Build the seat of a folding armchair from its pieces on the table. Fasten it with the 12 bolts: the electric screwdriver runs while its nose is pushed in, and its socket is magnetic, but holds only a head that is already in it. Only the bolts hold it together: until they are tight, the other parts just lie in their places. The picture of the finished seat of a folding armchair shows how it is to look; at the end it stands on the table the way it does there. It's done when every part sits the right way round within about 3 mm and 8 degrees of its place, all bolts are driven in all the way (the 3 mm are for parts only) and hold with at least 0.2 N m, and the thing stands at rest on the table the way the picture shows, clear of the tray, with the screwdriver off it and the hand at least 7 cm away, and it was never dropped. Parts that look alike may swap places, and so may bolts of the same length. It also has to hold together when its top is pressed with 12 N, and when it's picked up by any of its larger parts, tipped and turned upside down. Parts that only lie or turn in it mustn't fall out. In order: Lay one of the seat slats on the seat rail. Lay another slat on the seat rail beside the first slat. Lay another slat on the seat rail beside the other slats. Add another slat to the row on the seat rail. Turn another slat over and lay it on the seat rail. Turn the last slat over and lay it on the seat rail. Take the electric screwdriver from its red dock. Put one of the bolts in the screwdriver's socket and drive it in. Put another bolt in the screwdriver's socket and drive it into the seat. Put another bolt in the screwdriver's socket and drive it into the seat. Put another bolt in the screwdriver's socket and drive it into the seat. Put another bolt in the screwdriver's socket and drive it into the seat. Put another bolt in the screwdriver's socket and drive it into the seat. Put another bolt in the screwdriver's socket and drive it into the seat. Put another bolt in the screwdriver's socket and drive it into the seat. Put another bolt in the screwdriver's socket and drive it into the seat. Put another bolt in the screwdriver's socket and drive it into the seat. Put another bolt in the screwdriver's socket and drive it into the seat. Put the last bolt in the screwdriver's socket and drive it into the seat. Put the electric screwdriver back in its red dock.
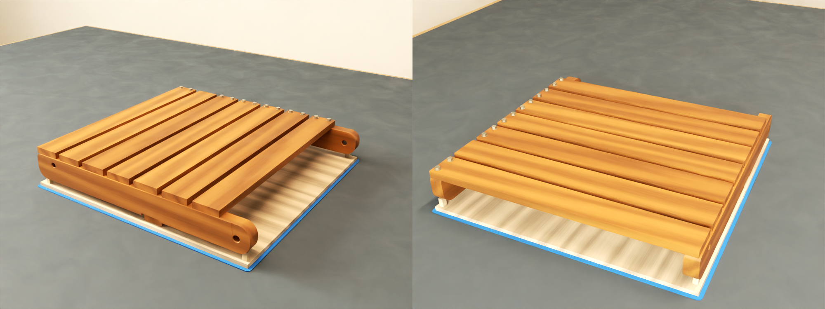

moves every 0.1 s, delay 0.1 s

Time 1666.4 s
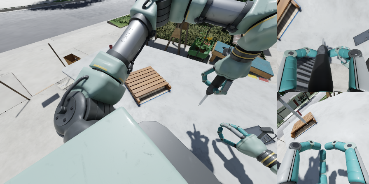C550 R609620293469539587554582483011t500487633i511507633m488507633e612599172 L581574320510599505597489520028t500521632i519487633m482489632e512510344 E550550

R520500495476515522500m499500500 L464506546505514495500
R521501496477517522500 L464505545505515495500
R520501496477519521500t500499500m499500500 L465505545505515495500
R521501496477520520500 L465506545505514495500
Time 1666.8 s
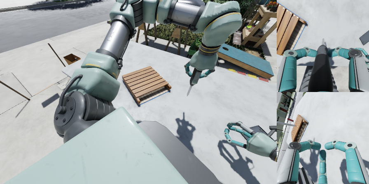C550 R617622290472556578522583449013t500486633i512507633m487507633e618591175 L568576338519598509598481500028t500521632i519487633m482489632e493513355 E550550

R520501496477521519500i501501500 L465507545506514495500
R520502496478522518500 L465506544506514495500e449514511
R520501496478523517500 L465504544507514496500
R521501495478524516500 L464503544507514496500
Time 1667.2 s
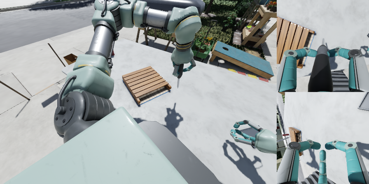C550 R625624288476571566485565425014t500485633i513508633m487507633e622585180 L555580355527596511595475480028t500521631i519487633m482489632e472519360 E550550

R522501495479525515500t500499500m499501500 L465503545507514495500
R522502494480526513500 L465504547507514495500
R522502494480527512500 L465504547508513496500
R522502494480528511500 L464506545508513496500
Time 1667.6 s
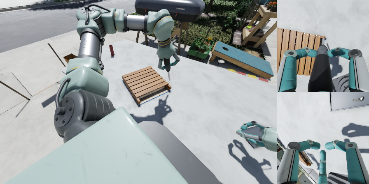C550 R634625286481583552449537422016t500484633i513508633m486508633e625579187 L542582373536592514588472461028t500521631i519486633m482489632e453526362 E550550

R522501494481529510500i501500500 L464506545509513496500
R521501495481530508500 L464506546509513496500e468518494
R521502496482530507500 L467506543509513496500
R521502496482530505500 L472507536508512496500i482514486
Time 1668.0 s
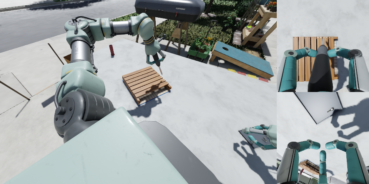C550 R642626284487593536419510443016t500484633i514508633m486508633e626574195 L528586391543588518578473444028t500521631i519486633m482489632e438535359 E550550

R521503495483531504500i500500499 L480511524506508498500
R521502495483532502500 L489512512504504499500
R521503495484532501500 L496511503
R521502496484532500500 L499508500
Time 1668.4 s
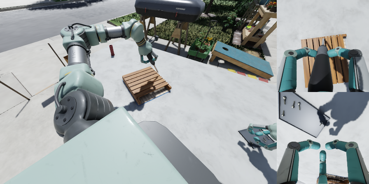C550 R651628282493598518402497480016t500484633i514508633m486508633e627569205 L522591400548586519571475434028t500521631i519486633m482489632e431540357 E550550

R519503496486531498500 L499503499
R516506496487528497500 Lt500485489
R511512496491520497500
R506517497496511499500
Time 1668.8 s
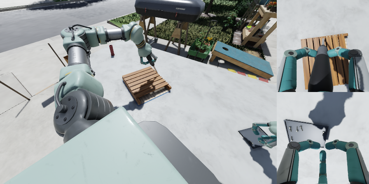C551 R658631281498600501402498520016t500484633i514508632m486508633e624566217 L521594401548586519571475434028t500521631i519486633m482489632e431541357 E550550

R502518497
R499515498500500500500 Lm517510488
R498508499 L500497498
hold
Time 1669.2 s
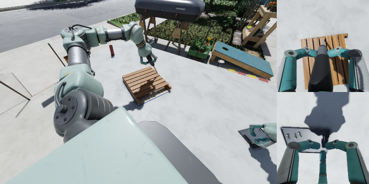C550 R659637281499600499403499525016t500484633i514508632m486508633e622569221 L521593401548586519571475434028t500521631i519486633m482489632e431541357 E550550

hold
R499499499
hold
hold
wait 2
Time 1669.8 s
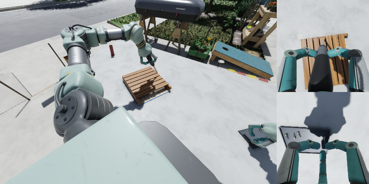C551 R659638281499600499403499525016t500484633i514508632m486508633e622569222 L521594401548586519571475434028t500521631i519486633m482489632e431541357 E550550

hold
hold
hold
hold
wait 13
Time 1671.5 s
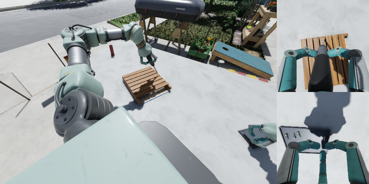C551 R659638281499600499403499525016t500484633i514508632m486508633e622569222 L521594401548586519571475434028t500521631i519486633m482489632e431541357 E550550

hold
hold
Li481515485
hold
hold
Lt500485490
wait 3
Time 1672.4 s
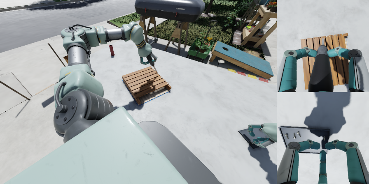C551 R659638281499600499403499525016t500484633i514508632m486508633e622569222 L521594401548586519571475434028t500521632i518487633m482489632e431541357 E550550

hold
hold
Lt500485489
hold
hold
Li481515484m518510487
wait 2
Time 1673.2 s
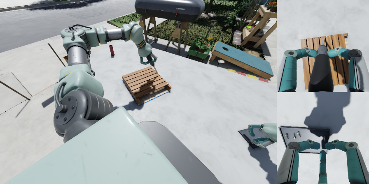C551 R659638281499600499403499525016t500484633i514508632m486508633e622569222 L521594401548586519571475434028t500521632i518487633m482489632e431541357 E550550

hold
hold
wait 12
Li480516484
hold
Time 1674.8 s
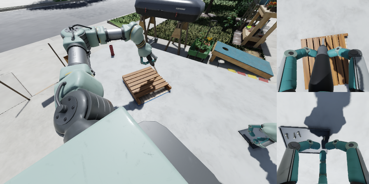C551 R659638281499600499403499525016t500484633i514508632m486508633e622569222 L521594401548586519571475434028t500521632i518487633m482489632e431541357 E550550

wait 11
Lm517509488
hold
hold
hold
hold
hold
hold
hold
hold
hold
Li481516483
hold
hold
Li480516483
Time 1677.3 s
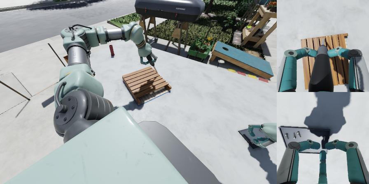C551 R659638281499600499403499525016t500484633i514508632m486508633e622569222 L521594401548586519571475434028t500521632i519487633m482489632e431541357 E550550

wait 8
R499501496500501500500t500501500i499500500m501499500 L500498498
R499504492500503500500 L501498498
R498508489500505499500t500502499i498499499m502499499 L502499499
R497509488501506500500t500504498i496497498m505498497 L503499500
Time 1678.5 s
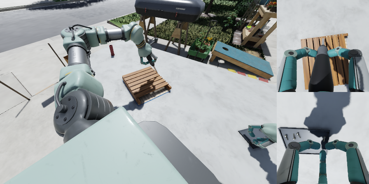C551 R658638281499600499403499526016t500484633i513508632m486508633e622570221 L522594401548586519571475434028t500521632i518487633m482489632e431541357 E550550

R497508489501505500500t500505497i494496496m506497496 L504500500
R498507491500504500500t500505497i494496496m506496496 L505501500
R499506495i495497497m505497497 L505501499
R500505497t500497503i503502504m497502504 L505501499
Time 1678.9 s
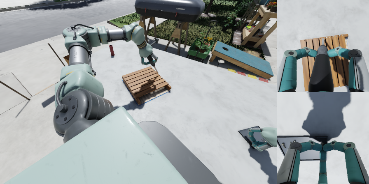C550 R658642277499600499406500533003t500490630i508504629m492505629e623573216 L523595401548586519571475435028t500521632i518487633m482489632e433541358 E550550

R500504499i504503504 L504500498
R500503499m496502503 L503499498
R500502499 L501498498501499500500
hold
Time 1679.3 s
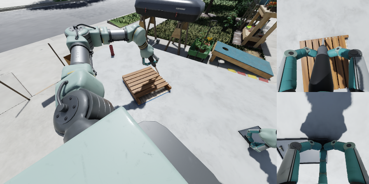C551 R658644277499600499406500533009t500487633i511506632m490506633e623574217 L525596401548586519571475434028t500521632i518487633m482489632e434541359 E550550

hold
hold
Rt500506499i496498500m504498500 Li480517483
R499499498
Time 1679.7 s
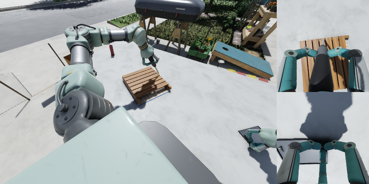C550 R658645277499600499406500533010t500487633i511506632m489506632e623574217 L525596402548586520572475435028t500521632i518487633m482489632e434541359 E550550

Rt500505500i496498500m504498500
R499499498t500499500i500501500m504498500 L500497498
Ri501501500m504498501
Rt500502499i498499499m501500499
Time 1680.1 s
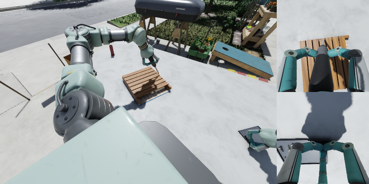C550 R658644277499600499406500533001t500491633i508505633m493504632e623574217 L525596402548586520572475435028t500521632i519487633m482489632e434541359 E550550

R501499499t500505498i495497497m502499498
R504499499t500507496i492495495m504497495
R506498500m506497495
R507498500t500506496i493496495
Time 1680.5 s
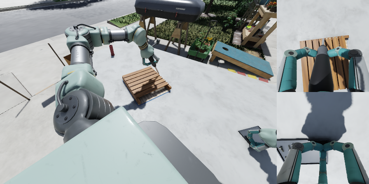C550 R659644277499600499406500533000t500492633i508504632m494504632e622574218 L525596402548586520572475435028t500521632i519487633m482489632e434541359 E550550

R505499500t500503498i496498497m503498498
Rt500499500i500500499m500499500
R500499499t500498500i501501500m499501500
Rt500496500i503502500m497502500
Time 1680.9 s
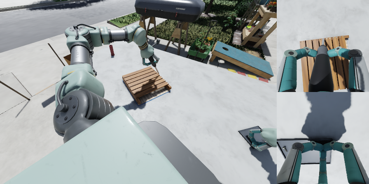C551 R661644277499600499406500533000t500492633i507504632m494504632e622573220 L525596402548586520572475435028t500521632i519487633m482489632e434541359 E550550

Ri502501500m497502500
Rm497501501
R499498498t500497500i503501500m496502501
R500497498t500498500 Li480517482
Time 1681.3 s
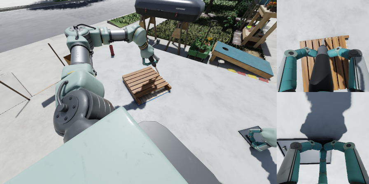C550 R661645277499600499406500533007t500488633i510506632m491505632e622573220 L525596402548586520572475435028t500521632i519487633m482489632e434541359 E550550

R500495498
R499493498
R499491500i499500500m501500500
R498489504i499500500m501500500
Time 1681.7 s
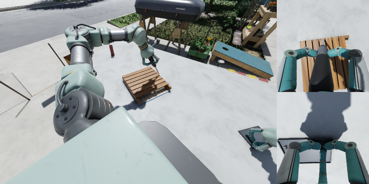C551 R661643277499600499406500533012t500486633i512507632m488507633e622573220 L525596402548586520572475435028t500521632i519487633m482490632e434541359 E550550

R498487508t500501500
R498487509
R499489506
R499494502
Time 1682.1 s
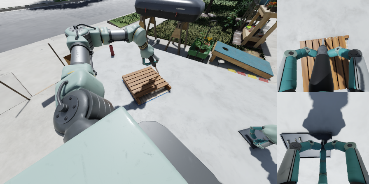C550 R661639280499600499406500533011t500487633i511507632m489507633e622570222 L525596402548586520572475435028t500521632i519487633m482490632e434541359 E550550

hold
hold
hold
hold
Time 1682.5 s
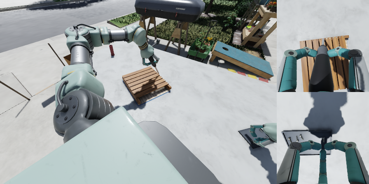C550 R661638281499600499406500533010t500487633i511507632m489507633e621569224 L525596402548586520572475435028t500521632i519487633m482490632e434541359 E550550

hold
hold
hold
hold
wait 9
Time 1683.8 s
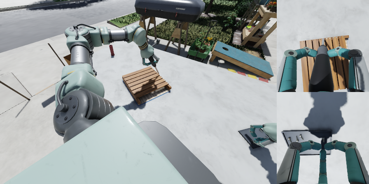C551 R661638281499600499406500533010t500487633i511507632m489507633e621570223 L525596402548586520572475435028t500521632i519487633m482490632e434541359 E550550

hold
hold
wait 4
Lm517508489
hold
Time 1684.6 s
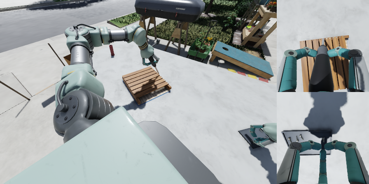C551 R661638281499600499406500533010t500487633i511507632m489507633e621569223 L525596402548586520572475435028t500521632i519487633m482489632e434541359 E550550

hold
Li481517483
hold
hold
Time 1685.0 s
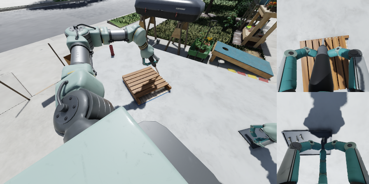C551 R661638281499600499406500533010t500487633i511507632m489507633e621569223 L525596402548586520572475435028t500521632i519487633m482489632e434541359 E550550

Li481516483
Lm516509489
hold
Li480516483
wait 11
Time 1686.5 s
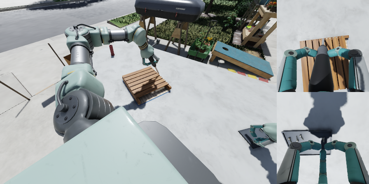C551 R661638281499600499406500533010t500487633i511507632m489507633e621569223 L525596402548586520572475435028t500521632i519487633m482489632e434541359 E550550

hold
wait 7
R498502497
R498506497
R498509497501499500500
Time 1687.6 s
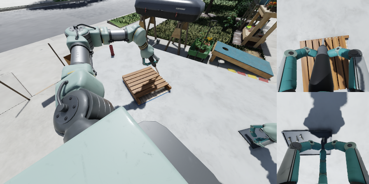C551 R661639281499600499406500533010t500487633i511507632m489507633e621570223 L525596402548586520572475435028t500521632i519487633m482489632e434541359 E550550

R498509499
R498508499 Lm515509489
R497507498
R498506497 Li480516482
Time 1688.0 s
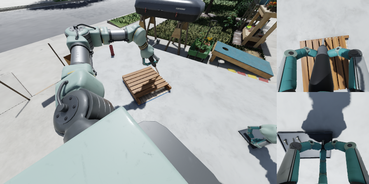C550 R660642281499600500405500532010t500487633i511507632m489507633e621572223 L525596402548586520572475435028t500521632i519487633m482489632e434541359 E550550

R499504497 Li479517481
R499503498
R498502499t500502500i498499500m502498500
R498502499t500505500i496498500m504497500 Li480516482
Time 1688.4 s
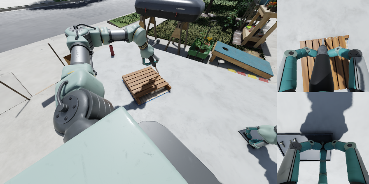C550 R660645281499600500405500532010t500487633i511507632m489507633e621573223 L525596402548586520572475435028t500522632i519487633m482490632e434541359 E550550

R499502498m504497500 Lm516508489
Rt500505500i496498501m504498500
R499501498t500505500i497498501m504498500
Rt500500499i500500499m501500499
